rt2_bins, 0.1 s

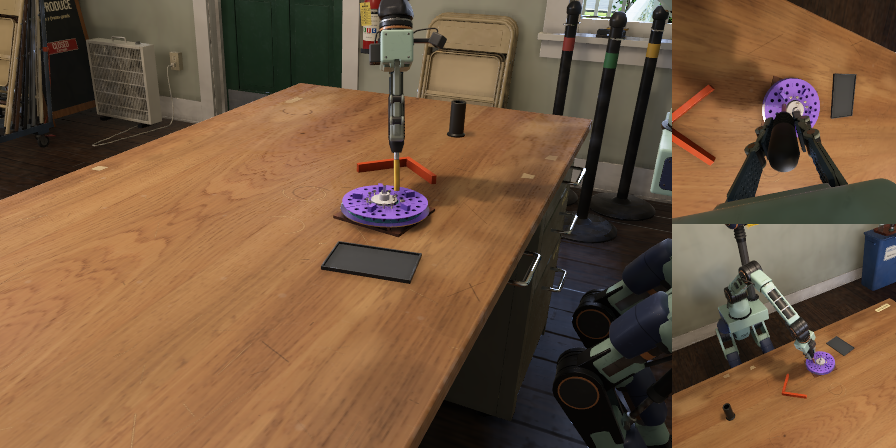R 559 190 147, -18 32 -93, -39 85 36, 32. Base. Camera 110 1312 509, 42 -81 -42, -89 -46 1

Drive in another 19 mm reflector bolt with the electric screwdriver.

0 129 133 130 117 122 128 255 128 128 128
